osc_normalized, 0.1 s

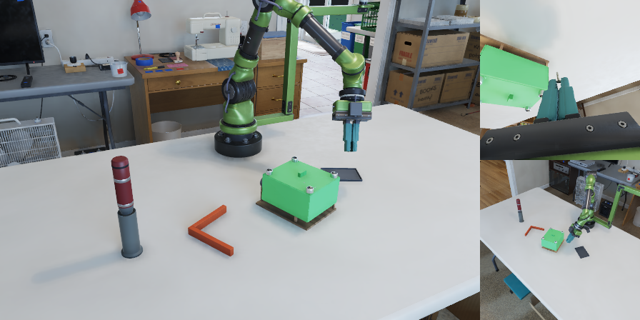R 420 136 150, 41 -23 -88, 47 88 -1, 6. Camera 1163 -548 581, -81 39 -44, 43 90 1

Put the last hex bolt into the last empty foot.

[-0.040, -0.060, 0.010, -0.065, -0.094, -0.110, 1.00]
